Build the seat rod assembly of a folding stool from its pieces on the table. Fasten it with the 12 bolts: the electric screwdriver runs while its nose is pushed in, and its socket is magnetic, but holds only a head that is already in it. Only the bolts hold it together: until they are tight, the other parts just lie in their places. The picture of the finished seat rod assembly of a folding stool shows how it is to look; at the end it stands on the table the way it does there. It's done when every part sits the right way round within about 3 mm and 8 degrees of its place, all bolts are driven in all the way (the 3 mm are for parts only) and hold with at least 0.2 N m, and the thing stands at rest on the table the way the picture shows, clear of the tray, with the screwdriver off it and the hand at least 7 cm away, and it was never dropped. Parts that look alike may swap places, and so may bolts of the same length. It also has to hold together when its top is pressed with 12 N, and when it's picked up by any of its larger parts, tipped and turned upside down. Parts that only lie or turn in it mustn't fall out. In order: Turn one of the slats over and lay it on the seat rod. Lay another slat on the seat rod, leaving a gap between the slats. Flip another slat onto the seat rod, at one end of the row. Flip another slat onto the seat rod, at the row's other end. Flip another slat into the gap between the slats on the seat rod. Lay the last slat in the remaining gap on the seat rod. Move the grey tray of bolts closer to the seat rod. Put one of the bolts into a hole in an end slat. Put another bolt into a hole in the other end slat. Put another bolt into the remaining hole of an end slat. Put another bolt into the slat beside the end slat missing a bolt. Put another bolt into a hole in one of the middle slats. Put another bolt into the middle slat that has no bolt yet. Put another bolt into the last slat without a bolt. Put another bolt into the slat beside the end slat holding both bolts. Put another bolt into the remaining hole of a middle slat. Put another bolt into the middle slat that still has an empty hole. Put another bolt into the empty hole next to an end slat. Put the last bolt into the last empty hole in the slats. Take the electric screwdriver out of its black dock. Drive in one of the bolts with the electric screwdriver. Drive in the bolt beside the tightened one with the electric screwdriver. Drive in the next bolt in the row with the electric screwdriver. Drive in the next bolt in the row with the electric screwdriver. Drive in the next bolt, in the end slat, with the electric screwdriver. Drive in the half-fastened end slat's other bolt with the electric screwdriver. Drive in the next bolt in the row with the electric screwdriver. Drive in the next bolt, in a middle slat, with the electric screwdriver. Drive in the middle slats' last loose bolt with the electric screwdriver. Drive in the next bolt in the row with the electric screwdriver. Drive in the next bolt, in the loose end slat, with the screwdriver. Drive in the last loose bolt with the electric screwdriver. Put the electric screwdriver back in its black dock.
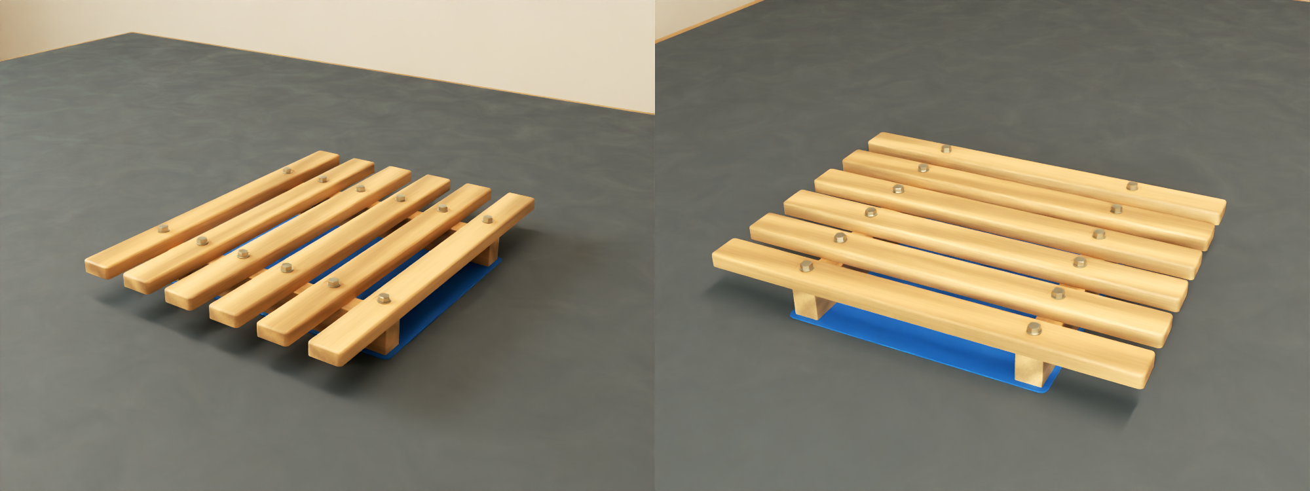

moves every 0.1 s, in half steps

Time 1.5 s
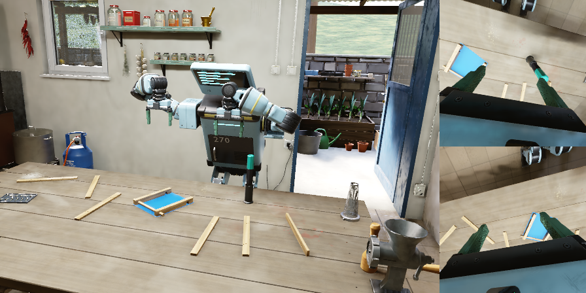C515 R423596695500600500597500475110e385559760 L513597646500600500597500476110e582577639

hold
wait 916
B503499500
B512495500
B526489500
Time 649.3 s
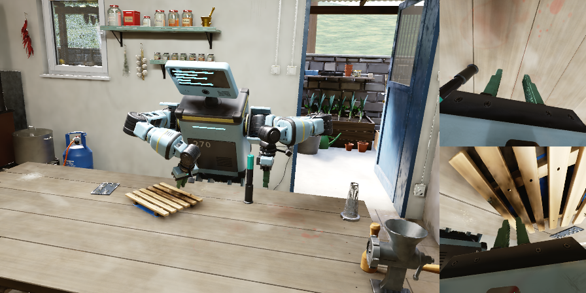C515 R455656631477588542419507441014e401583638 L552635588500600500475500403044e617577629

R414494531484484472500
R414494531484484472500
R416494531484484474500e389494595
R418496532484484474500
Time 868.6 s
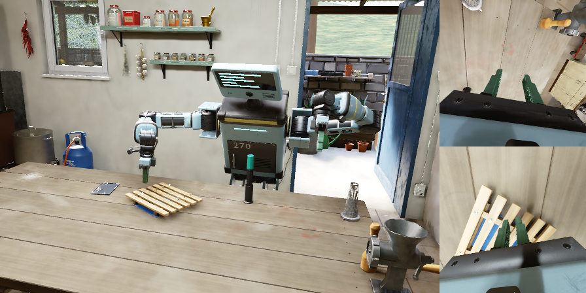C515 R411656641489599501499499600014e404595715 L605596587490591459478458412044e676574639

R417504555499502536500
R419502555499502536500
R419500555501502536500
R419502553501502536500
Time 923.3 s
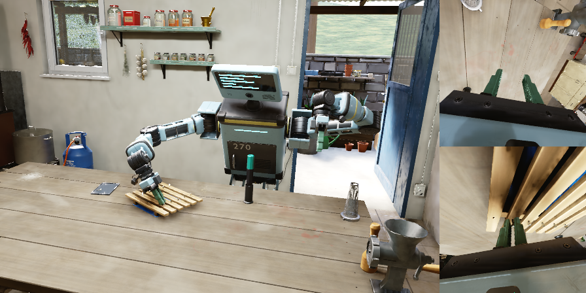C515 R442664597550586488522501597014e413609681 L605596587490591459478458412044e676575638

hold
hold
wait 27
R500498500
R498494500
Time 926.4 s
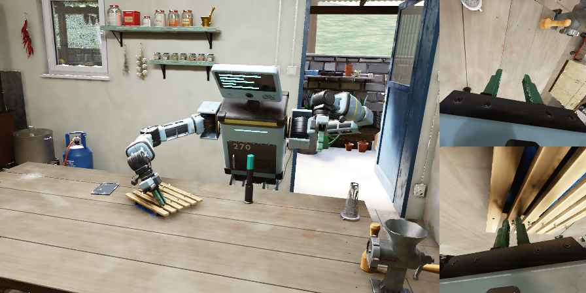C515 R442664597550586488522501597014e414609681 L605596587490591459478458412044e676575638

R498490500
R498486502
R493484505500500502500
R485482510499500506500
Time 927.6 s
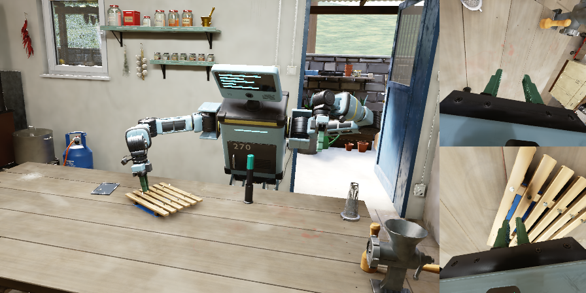C515 R418656614515599491512507599014e407600696 L605596587490591459478458412044e676575638

R427500551503492534500
R425500552503492534500
R425500552501492534500
R425500552501492534500
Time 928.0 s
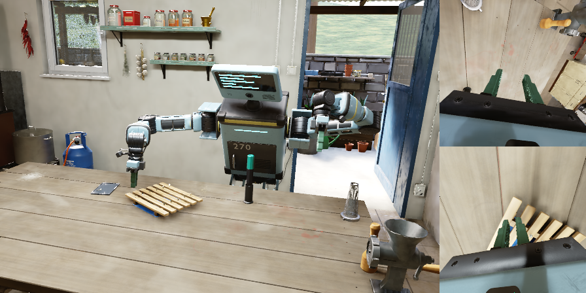C515 R401656626489599493504508600014e405598707 L605596587490591459478458412044e676575638

R427500551501492534500
R427502551501492534500
R427504551503492536500
R428508549503492536500
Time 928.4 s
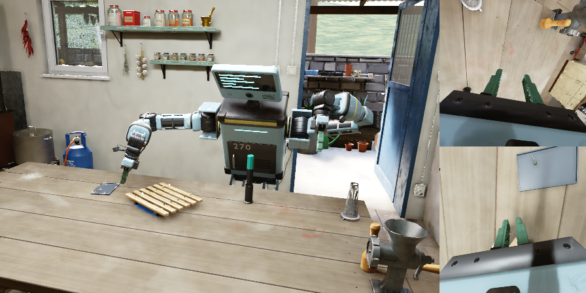C515 R385656637464593493495506600014e404597718 L605596587490591459478458412044e676575638

R430512549501492534500
R430512549501492534500
R434512546501492532500
R440514543500492530500
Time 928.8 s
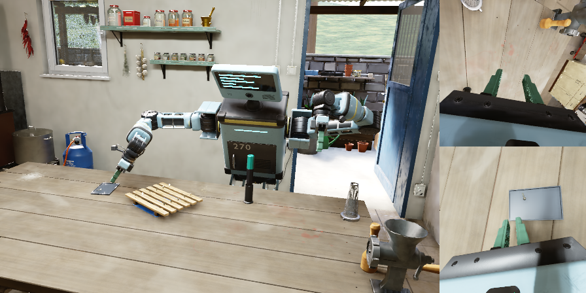C515 R370659648442581491488503599014e405596728 L605596587490591459478458412044e676575638

R449516536500494526500
R460518528501496520500
R473518520500496514500
R486518512499498508500
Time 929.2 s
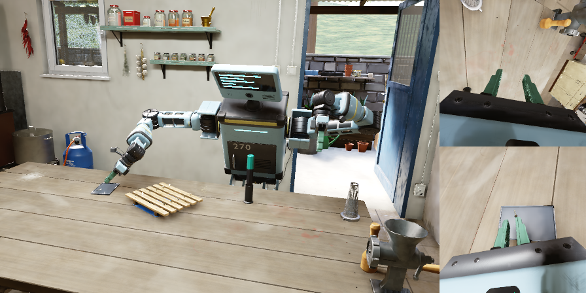C515 R361663654430570488484500599014e406596732 L605596587490591459478458412044e676575638

R495514505501500504500
R498510500
R500506500
hold
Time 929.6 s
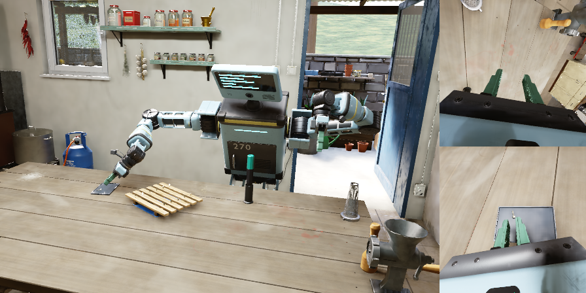C515 R360665655429569488484500599014e405596732 L605596587490591459478458412044e676575638

hold
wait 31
R500502500
R496504499
R491506497500498500500
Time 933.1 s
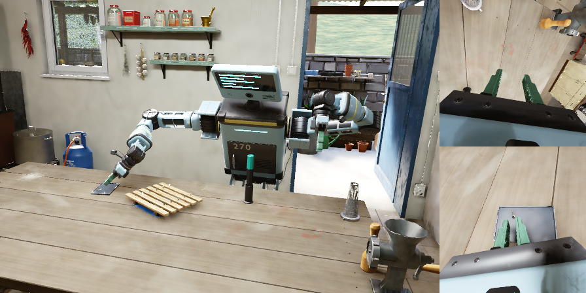C515 R359665655429569488484500599014e405596731 L605596587490591459478458412044e676575638

R483512496500496500500
R477518497
R476522500500498500500
R476522500500496500500
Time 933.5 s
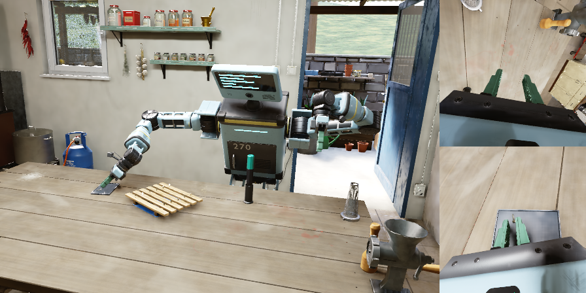C515 R355669654429569487482500598014e405597730 L605596587490591459478458412044e676575638

R484520498
R490516499
R494510499
R496506499
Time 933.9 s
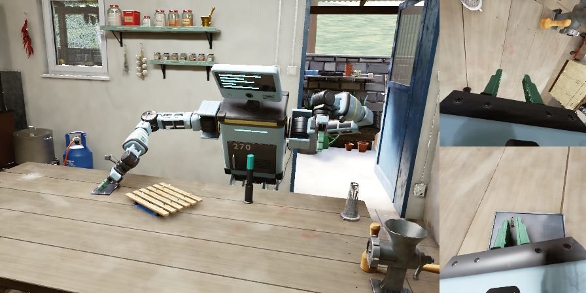C515 R352673654429569486480500598014e405598728 L605596587490591459478458412044e676575638

hold
hold
R500502500500500500486
hold
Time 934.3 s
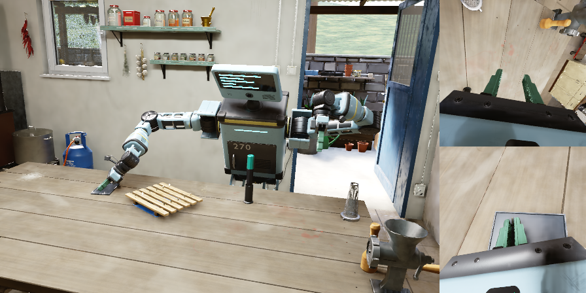C515 R352673654429569486480500598009e405599728 L605596587490591459478458412044e676575638

hold
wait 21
R500500502
R500496502
R500488500
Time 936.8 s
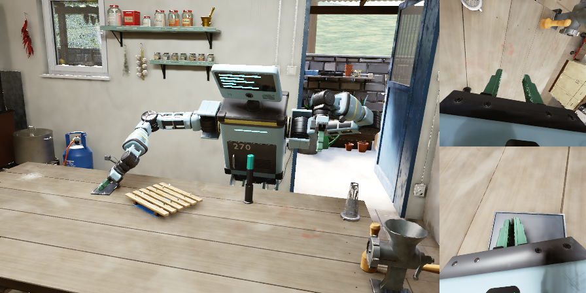C515 R352672654429569486480500598008e405598728 L605596587490591459478458412044e676575638

R500478498
R504472497500500498500
R509468493499500496500
R518468483501500492500
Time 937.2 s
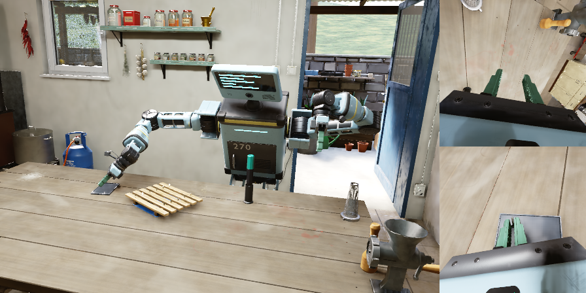C515 R354666653431571486480500598008e405597730 L605596587490591459478458412044e676575638

R531470475502502486500
R541472466503504477500
R552478458504504471500
R562482454503504469500
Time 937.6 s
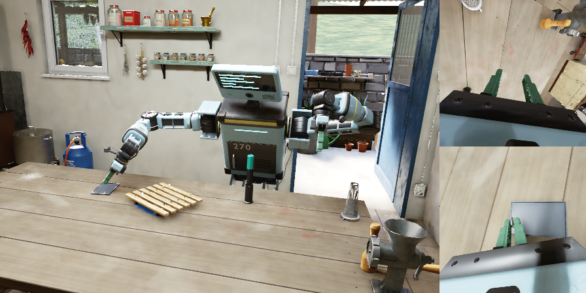C515 R364660645445583489483502598008e405597726 L605596587490591459478458412044e676575638

R568484452503504467500
R569486449505504465500
R571488445505504463500
R570490443503504465500
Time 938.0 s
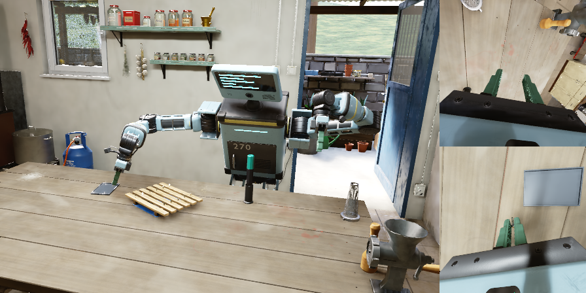C515 R379657633468595493487503599008e404599715 L605596587490591459478458412044e676575638

R572492443503504465500e505504437
R574494442505504465500
R572494441505504465500
R572498441505504465500
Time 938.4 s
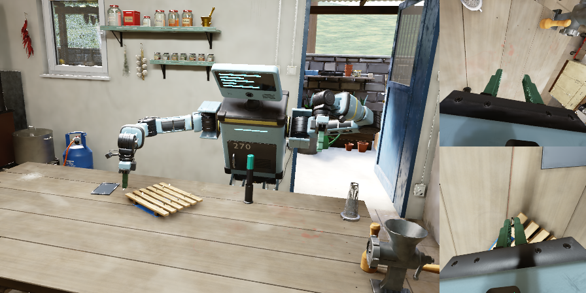C515 R396656620495600497490503600008e406601700 L605596587490591459478458412044e676574638

R572496443503506463500
R571496447503506465500
R573496447503504465500e521506438
R575498444503504465500
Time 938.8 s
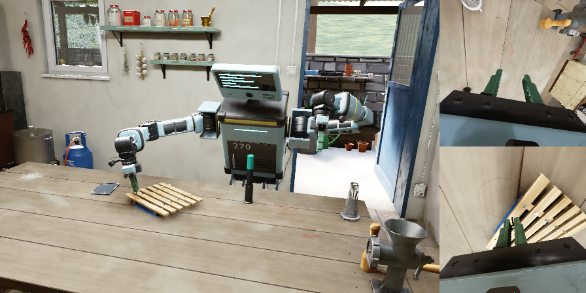C515 R412655608522598499495502600008e410603686 L605596587490591459478458412044e676575638

R572500443503504465500
R570504443503504465500
R567506446503504467500
R560506453504504471500
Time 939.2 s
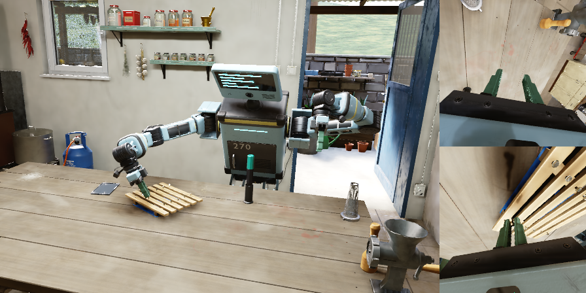C515 R427656595546589501498500600008e418607672 L605596587490591459478458412044e676575638

R549510460502502475500
R536512470501502482500
R525512480500502488500
R515512490501502494500
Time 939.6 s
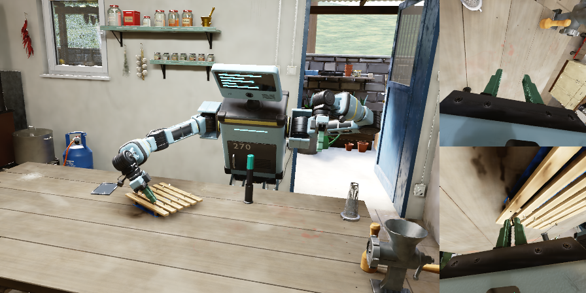C515 R435658590557582501500499600008e425610663 L605596587490591459478458412044e676575638

R506510497
R500506500
hold
hold
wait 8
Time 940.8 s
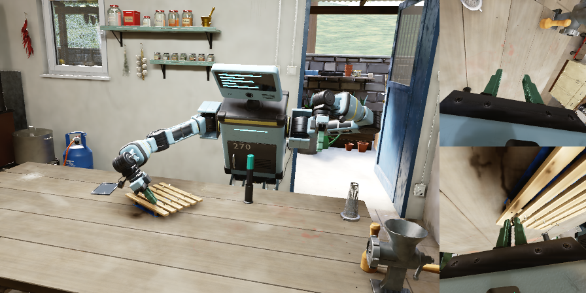C515 R435659590558582501500499600008e426610662 L605596587490591459478458412044e676575638

R500500500500500498500
hold
hold
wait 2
R500504500
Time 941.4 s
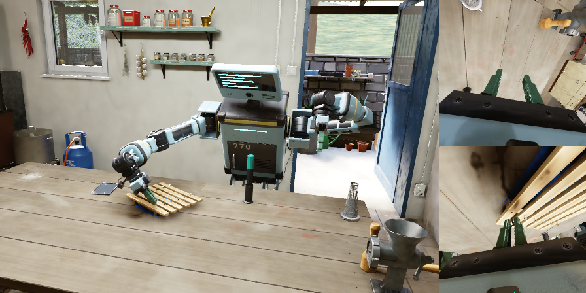C515 R435659590558581501500499600008e426610662 L605596587490591459478458412044e676575638

R502510500
R502514500
R500514500
R500510502
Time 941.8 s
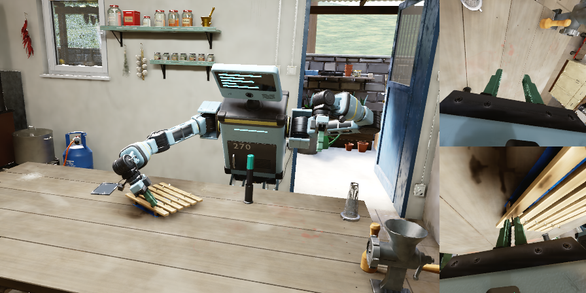C515 R435662590558581501500499600008e427611662 L605596587490591459478458412044e676575638

R502508502
hold
R500504500
hold
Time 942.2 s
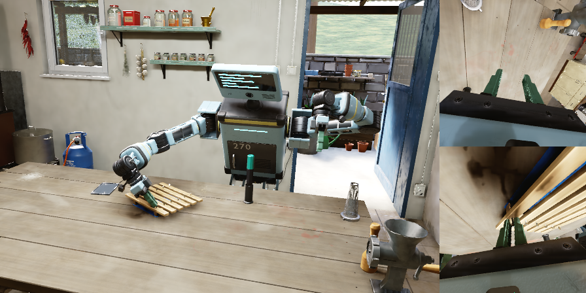C515 R435663590558581501500499600008e427612662 L605596587490591459478458412044e676575638

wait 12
R500502500
R500504500
R502506500
R500506500500500500514
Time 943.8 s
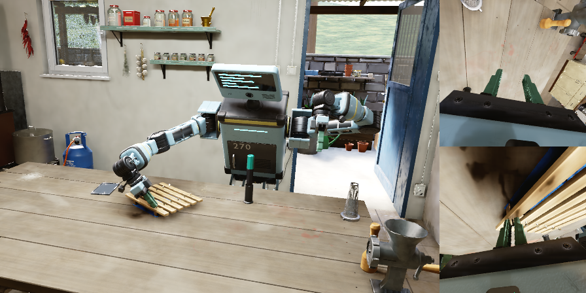C515 R435664590558581501500499600008e427612662 L605596587490591459478458412044e676575638

R500504500500500500506
hold
hold
hold
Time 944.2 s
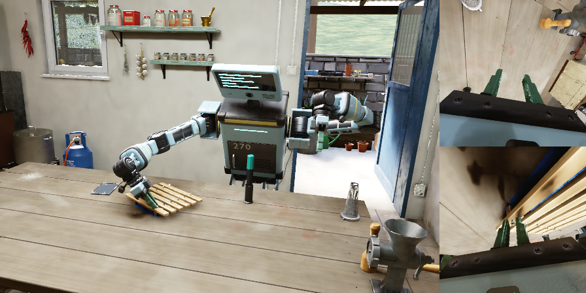C515 R435665590558581501500499600014e427613662 L605596587490591459478458412044e676575638

hold
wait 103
R500494500 L500494500e497506494
R500478500498500500500e498482502 L500480500
R498462498e504462499 L500464502498500500500e494496485
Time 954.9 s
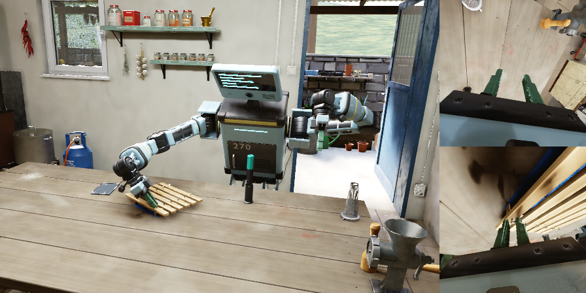C515 R435663590558581501500499600014e427611662 L605594587490591460478458412044e676574638

R498448498e512448496 L500450502
R502446500500500502500e516442496 L502448500
R502436500e523430493 L500436500e490464489
R498432500498500500500e533422489 L500434502e488468486
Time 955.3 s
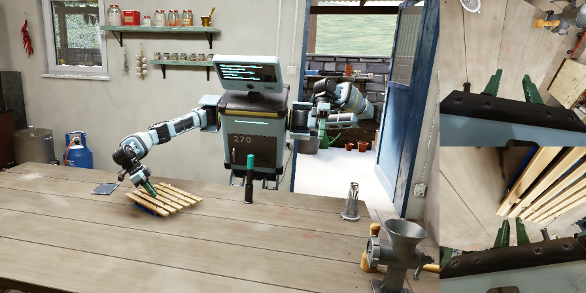C515 R435649589558582501500500600014e429598661 L605581587489590458478457412044e674568635

R498434500e548418483 L500438502500500500500e491460495
R500442500e573418471 L500444502e494458501
R502444502496502503500e584422469 L500458500
R502434500491502505500e563434489 L501472496e490482499
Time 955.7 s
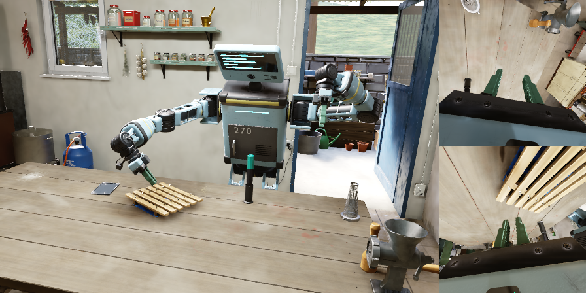C515 R435635589559581502498499600014e438580655 L605569587489590458478457412044e672559635

R500452502491504505500e541458502 L499490496502500500500
R501484504e520486509 L497506496e489514494
hold
L500506500
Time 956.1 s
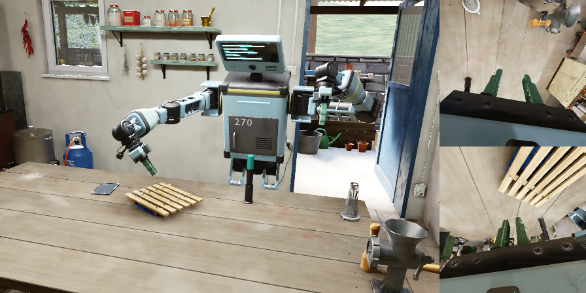C515 R435627588557582497499504600014e443573655 L605568587489591459478458412044e670560634

hold
hold
L500496502500500500500
hold
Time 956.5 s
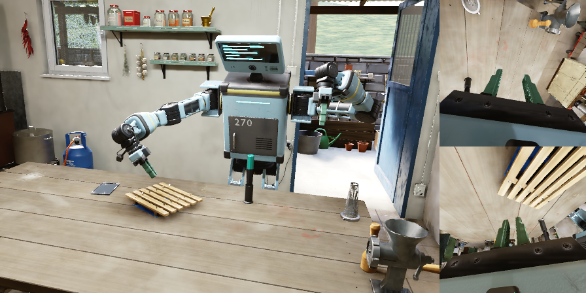C515 R435629589557582497500503600014e442575656 L605568587490591459478458412044e670560634

hold
hold
hold
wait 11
R500496500
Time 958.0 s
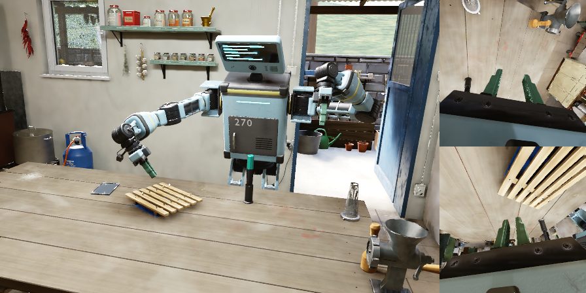C515 R435629589557582497500503600014e442575656 L605568587490591459478458412044e670560634

R502492500
R500486500
R500480502
R504472501500498500500
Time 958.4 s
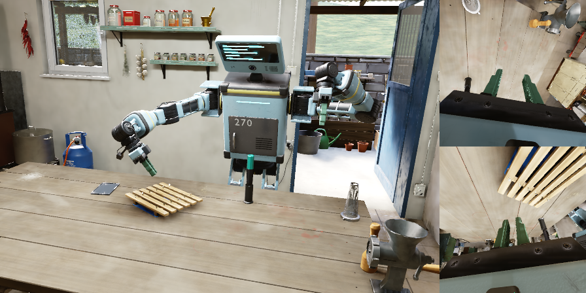C515 R435626589557582497500503600014e439574658 L605568587490591459478458412044e670560634

R510466502498498502540
R523464507499496504540
R533466515499494504533 L500500500
R547468519497490507500
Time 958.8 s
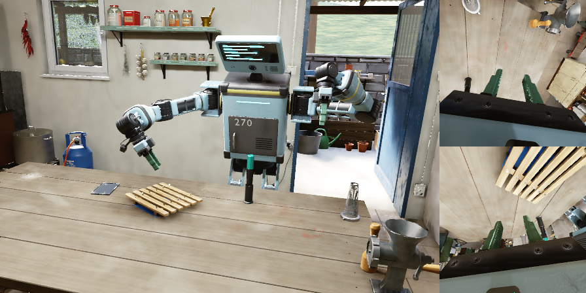C515 R440619590555584498497504600051e430572665 L605568587490591459478458412044e670560634

R560470525498486510500
R573472530496486511500
R580474533496484511500
R582476534496484513500
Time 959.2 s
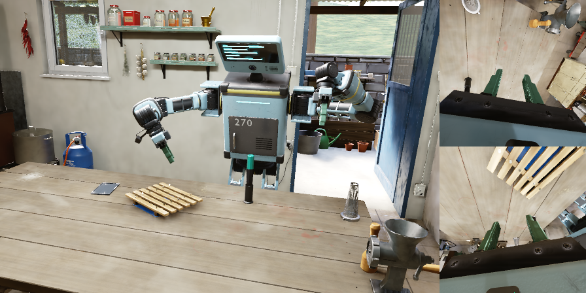C515 R455613597547588501485507599056e424570673 L605568587490591459478458412044e670560634

R584478534496484513500
R586482534496484513500
R586486534496484513500
R586486536496482513500
